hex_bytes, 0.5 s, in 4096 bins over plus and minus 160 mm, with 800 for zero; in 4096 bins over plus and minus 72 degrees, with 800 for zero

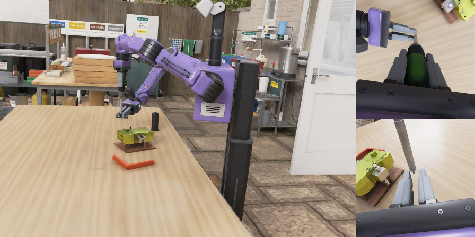R -266 449 1715, -38 29 -88, -92 0 40, 14. L -268 284 1702, 0 100 0, -32 0 -95, 32. Base. Camera 1320, 2 25 97, 100 -7 0

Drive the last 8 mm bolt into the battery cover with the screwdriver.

8067F77FF800800800D9193A96B61F800800800B8C800800800
